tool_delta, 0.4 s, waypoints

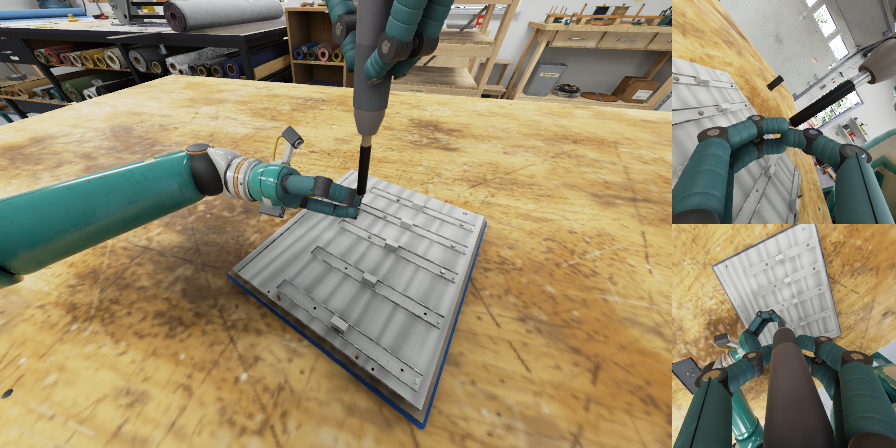R 27 30 218, 2 100 -2, 59 -3 -81, 21, tips 0 -19 143, 12 21 145, -12 18 146. L 33 180 216, 95 1 -30, -19 -75 -63, 0, tips 0 5 128, 12 -4 130, -12 -4 129. Base. Head 15 45. Camera 276, 0 71 71, 100 0 0

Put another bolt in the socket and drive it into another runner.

R501499500500500500485t500523489i500477490m500484493 L500500500500500500500t500499499i500502499m500501499 B500500500 E499500
